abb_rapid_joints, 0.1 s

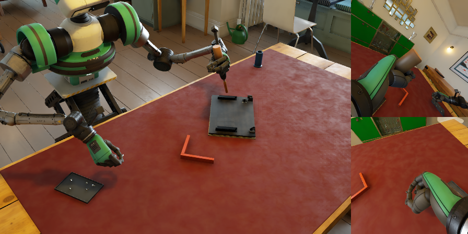R joints 43 62 -49 117 48 -49 93, 531 -148 836, 10 69 -72, 90 -36 -23, 0, tips 17 39 106, 19 52 108, 6 43 70, -10 41 62, -21 40 57. L joints 15 36 26 101 110 -67 17, 509 318 1035, 12 -98 -17, -98 -8 -20, 0, tips 14 -47 121, 23 -43 123, 5 -46 123, -9 -34 66, -21 -36 66. Torso joints 205. Base. Camera 1409 -653 1720, -62 54 -58, 66 75 0
T_ROB_R: MoveAbsJ [43.4,61.9,-48.6,116.7,48.1,-48.6,92.6], vmax, fine, tool0;
T_ROB_R: g_MoveTo 0.0;
T_ROB_R: Set_thumb [17.3,38.8,106.1];
T_ROB_R: Set_index [19.1,51.6,107.8];
T_ROB_R: Set_middle [6.4,43.3,70.2];
T_ROB_R: Set_ring [-10.2,40.7,62.4];
T_ROB_R: Set_little [-21.3,40.1,56.6];
T_ROB_L: MoveAbsJ [14.7,36.3,26.4,100.8,109.9,-67.1,16.7], vmax, fine, tool0;
T_ROB_L: g_MoveTo 0.0;
T_ROB_L: Set_thumb [14.1,-47.2,121.2];
T_ROB_L: Set_index [23.1,-43.5,123.3];
T_ROB_L: Set_middle [4.9,-46.2,123.1];
T_ROB_L: Set_ring [-8.7,-33.8,65.5];
T_ROB_L: Set_little [-21.2,-35.8,65.8];
Set_torso [205.4];
Set_base [0.0,0.0,0.0];

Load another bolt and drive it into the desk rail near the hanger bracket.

T_ROB_R: MoveAbsJ [43.3,59.3,-49.2,115.2,53.3,-41.5,88.9], vmax, fine, tool0;
T_ROB_R: Set_thumb [17.4,40.6,105.2];
T_ROB_R: Set_index [19.0,50.3,107.0];
T_ROB_R: Set_middle [6.3,43.2,70.8];
T_ROB_R: Set_ring [-10.3,40.7,62.8];
T_ROB_R: Set_little [-21.0,40.1,56.6];
T_ROB_L: MoveAbsJ [16.5,37.5,21.6,105.7,109.2,-64.4,23.6], vmax, fine, tool0;
T_ROB_L: Set_thumb [14.1,-65.1,112.2];
T_ROB_L: Set_index [17.9,-31.5,116.3];
T_ROB_L: Set_middle [4.9,-35.4,116.2];
T_ROB_L: Set_ring [-9.2,-37.0,60.3];
T_ROB_L: Set_little [-20.8,-39.3,58.6];
Set_torso [206.2];
Set_base [0.0,-0.1,0.0];
